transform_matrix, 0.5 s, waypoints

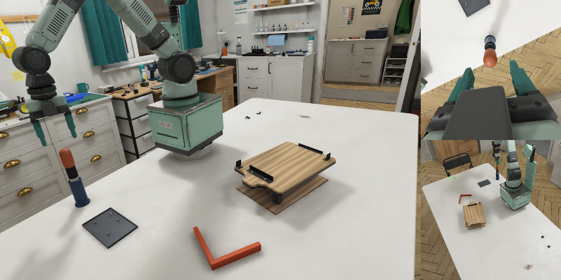R -83 -483 247, 0 0 -100, -30 -95 0, 70. Camera 717 -763 517, -57 71 -41, 80 59 -8
matrix: 0.953 -0.302 0.003 -0.083 -0.302 -0.953 -0.001 -0.483 0.003 0.000 -1.000 0.247; gripper: 0.070

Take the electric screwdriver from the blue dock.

matrix: 0.954 -0.300 0.001 -0.083 -0.300 -0.954 -0.003 -0.483 0.002 0.002 -1.000 0.222; gripper: 0.058
